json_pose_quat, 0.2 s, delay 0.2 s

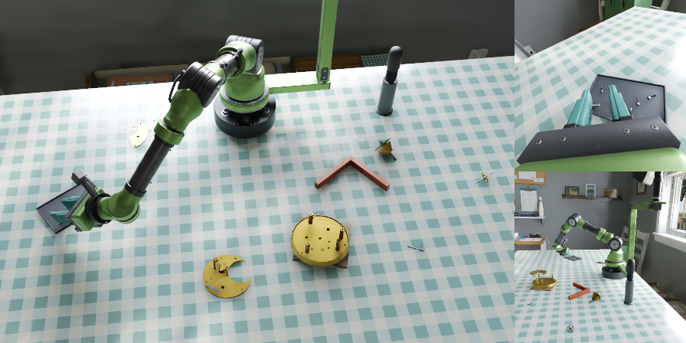R 301 -462 797, -43 -75 -50, -87 50 0, 32. Camera 1229 -98 1974, -64 7 -76, 11 99 0
{"arm": {"position": [0.301, -0.462, 0.797], "rotation": [0.433, 0.434, -0.749, 0.252], "gripper": 0.032}}

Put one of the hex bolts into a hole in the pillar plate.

{"arm": {"position": [0.300, -0.464, 0.795], "rotation": [0.432, 0.437, -0.747, 0.254], "gripper": 0.012}}
